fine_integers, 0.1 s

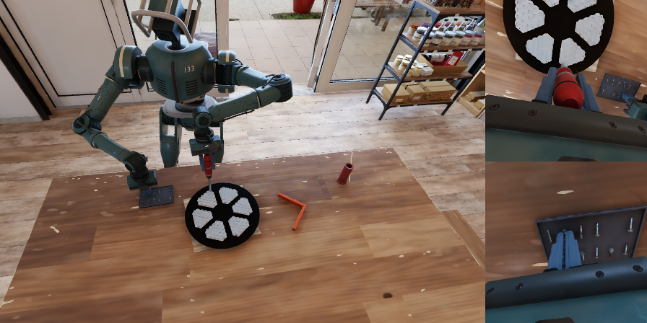R 463 -113 15, 0 0 -100, -33 95 0, 2. L 457 163 210, 24 7 -97, 29 -96 0, 30. Base. Camera 1100 282 983, -66 1 -75, -2 100 4
46254,-11332,1537,-5181,30981,0,155,45697,16345,21019,-30489,-4475,-3940,2967,0,0,0

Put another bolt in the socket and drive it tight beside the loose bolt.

46274,-11326,1472,-5183,30992,-5,0,45705,16343,21073,-30480,-4467,-3955,0,0,-11,-1
